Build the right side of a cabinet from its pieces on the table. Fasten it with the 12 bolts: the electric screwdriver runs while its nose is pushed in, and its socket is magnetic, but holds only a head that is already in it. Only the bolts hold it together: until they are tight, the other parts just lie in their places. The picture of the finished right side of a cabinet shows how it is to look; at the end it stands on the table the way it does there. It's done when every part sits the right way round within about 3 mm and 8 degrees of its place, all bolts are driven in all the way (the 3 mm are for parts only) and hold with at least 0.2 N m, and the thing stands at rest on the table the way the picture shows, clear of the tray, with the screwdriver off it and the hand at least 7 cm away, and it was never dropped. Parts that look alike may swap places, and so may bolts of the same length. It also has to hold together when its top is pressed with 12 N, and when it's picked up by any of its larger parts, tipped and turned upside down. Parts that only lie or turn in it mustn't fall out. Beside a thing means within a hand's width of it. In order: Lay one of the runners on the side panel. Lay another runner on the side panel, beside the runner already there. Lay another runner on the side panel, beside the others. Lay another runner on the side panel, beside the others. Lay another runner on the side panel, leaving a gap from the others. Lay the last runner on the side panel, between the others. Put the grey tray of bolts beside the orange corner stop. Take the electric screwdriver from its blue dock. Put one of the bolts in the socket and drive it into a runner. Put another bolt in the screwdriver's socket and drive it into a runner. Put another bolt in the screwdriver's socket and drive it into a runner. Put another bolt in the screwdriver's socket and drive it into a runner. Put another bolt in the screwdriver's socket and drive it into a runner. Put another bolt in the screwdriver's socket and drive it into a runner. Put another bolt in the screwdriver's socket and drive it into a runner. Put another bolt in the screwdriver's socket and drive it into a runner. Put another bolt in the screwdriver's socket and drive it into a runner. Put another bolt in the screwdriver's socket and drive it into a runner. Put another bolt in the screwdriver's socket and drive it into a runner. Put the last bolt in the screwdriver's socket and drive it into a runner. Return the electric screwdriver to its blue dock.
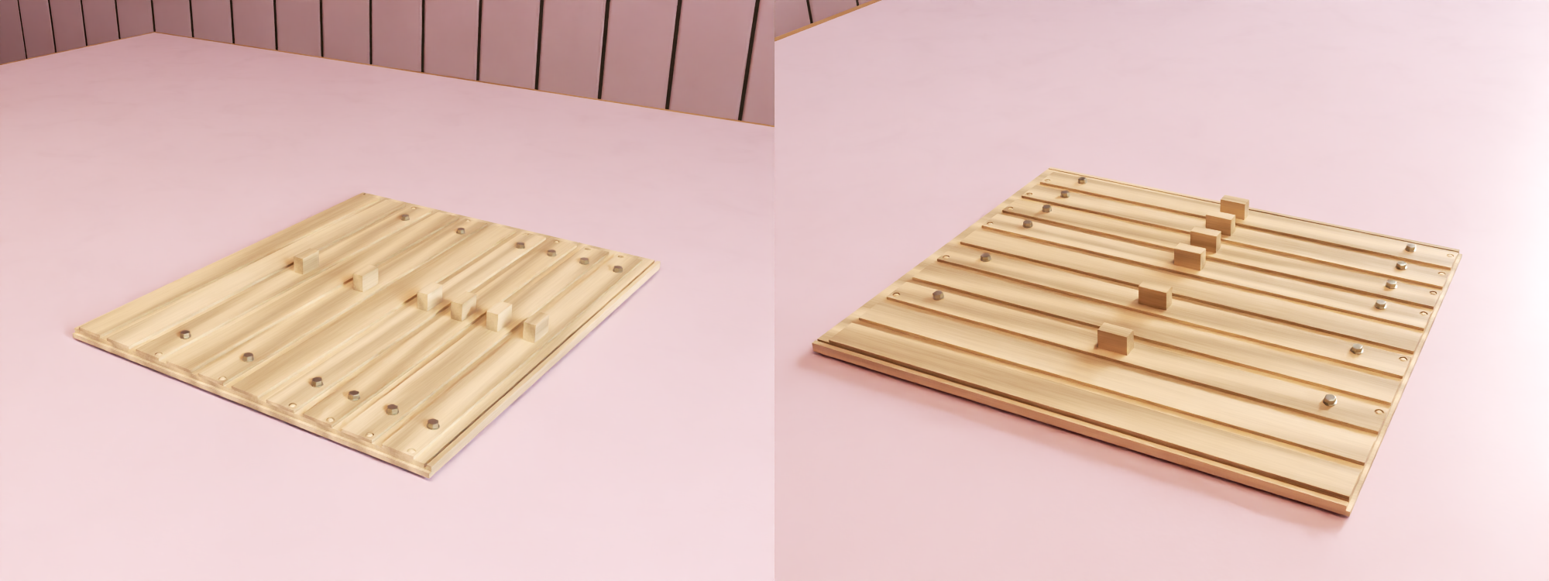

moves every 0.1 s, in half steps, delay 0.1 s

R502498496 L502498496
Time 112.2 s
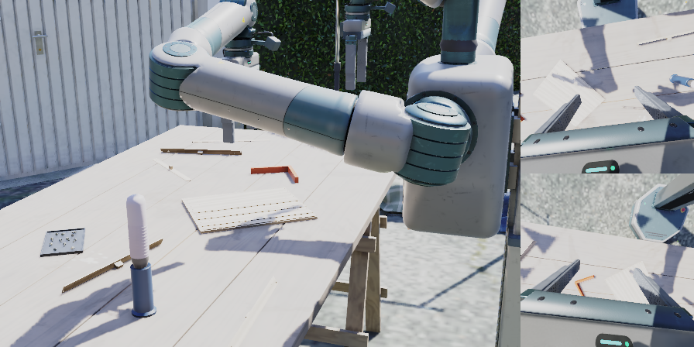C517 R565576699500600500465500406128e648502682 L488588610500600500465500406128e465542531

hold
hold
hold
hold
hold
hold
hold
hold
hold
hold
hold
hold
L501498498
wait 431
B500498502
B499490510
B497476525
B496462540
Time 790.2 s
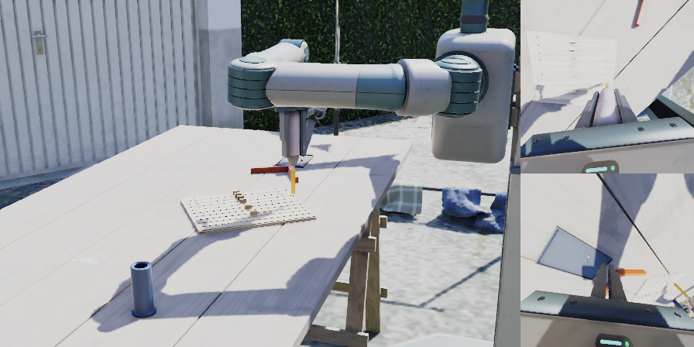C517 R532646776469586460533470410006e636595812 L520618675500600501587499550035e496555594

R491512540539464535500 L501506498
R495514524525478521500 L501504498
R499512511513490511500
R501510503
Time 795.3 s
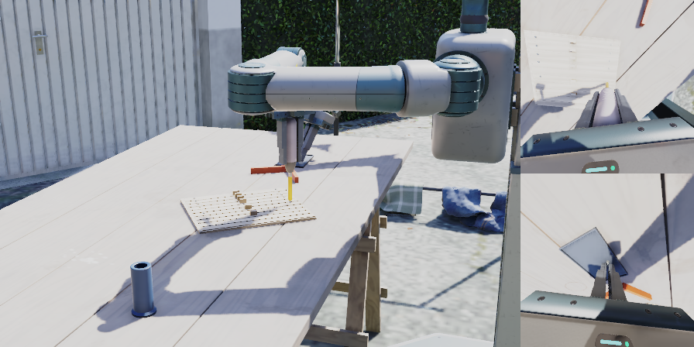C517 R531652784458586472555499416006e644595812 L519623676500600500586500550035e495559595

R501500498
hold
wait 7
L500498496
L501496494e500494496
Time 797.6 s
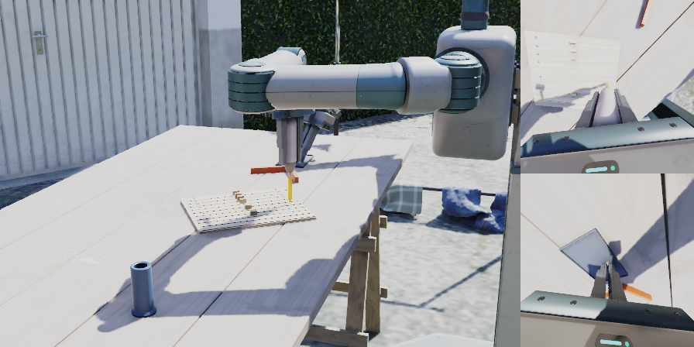C517 R531652784458586472555500416006e644594812 L518623676500600501586500550035e495558595

L506496501
L504496502
L501496503
L497498501
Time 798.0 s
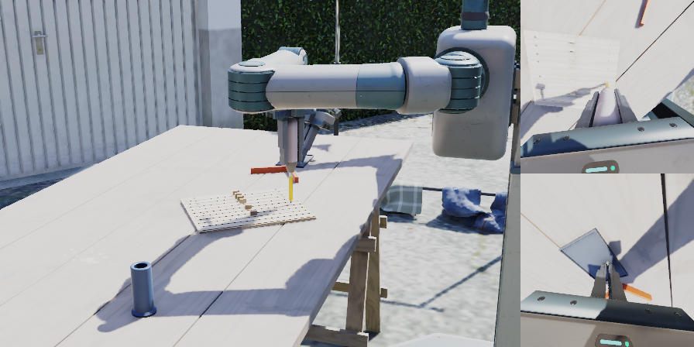C517 R531652784458586472555500416006e644594812 L519623676500600500586500550035e495558595

hold
L497498496
L500496496
hold
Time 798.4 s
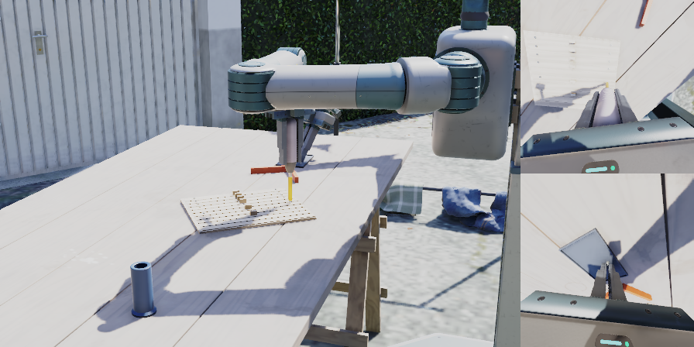C517 R531652784458586472555500416006e644594812 L519623677500600500586500550035e495558595

L502498496
hold
L501500498
hold
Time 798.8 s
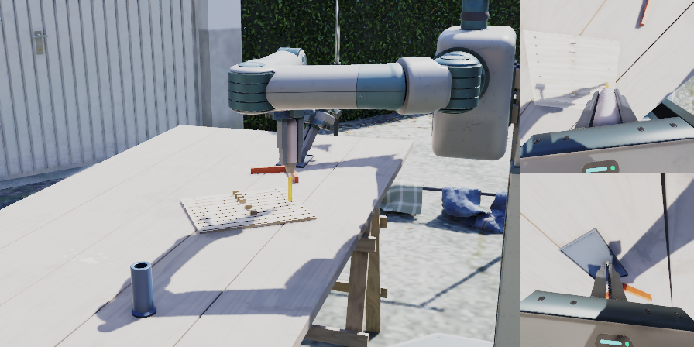C517 R531652784458586472555500416006e644594812 L519623676500600501586500550035e495558595

hold
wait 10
R501498498 L501502498
L500506500
L501510498
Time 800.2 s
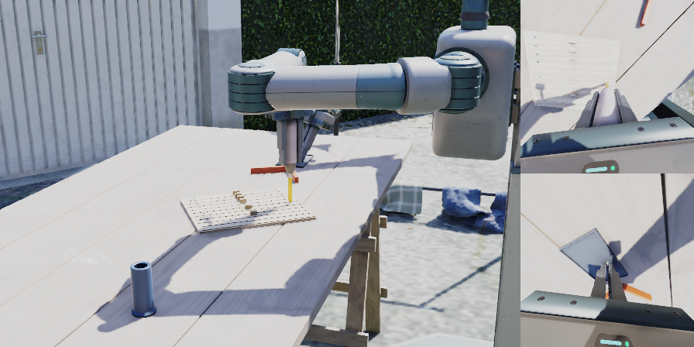C517 R531652784458586472555500416006e644594812 L519624676500600500586500550035e495559595

L500508496
L503510495
R501500498
L504506497
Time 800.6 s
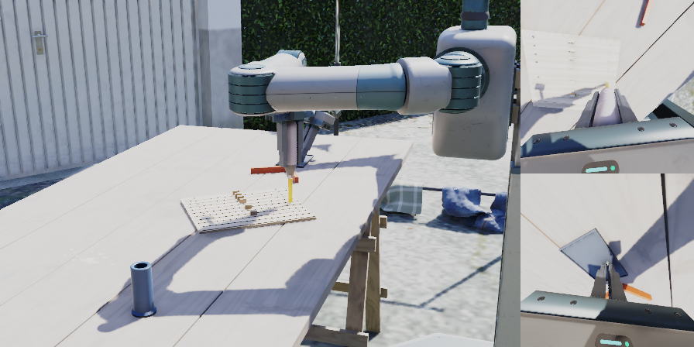C517 R531652784458586472555500416006e644594812 L519625676500600501586500550035e495559595

R501500498500500500503 L503506499
R501500498500500500504 L500508500
hold
R501500498500500500497 L499506497
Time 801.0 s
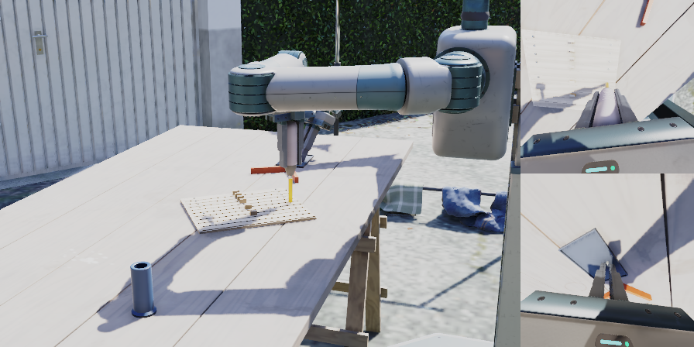C517 R531652784458586472555500416010e644594812 L519625677500600500586500550035e495560595

hold
R499500497500500500494 L502504496
hold
L502506496
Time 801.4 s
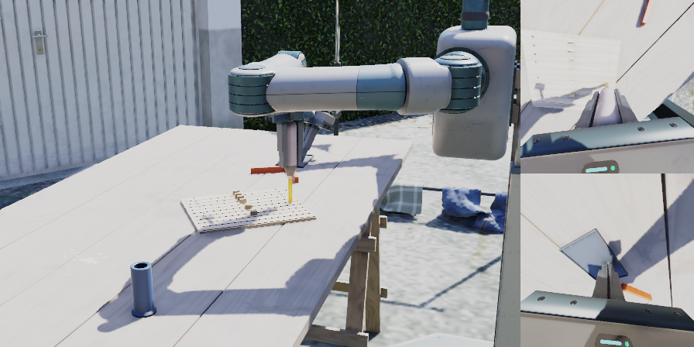C517 R531652784458586472555500416002e644594812 L519625677500600500586500550035e495560595

hold
hold
hold
hold
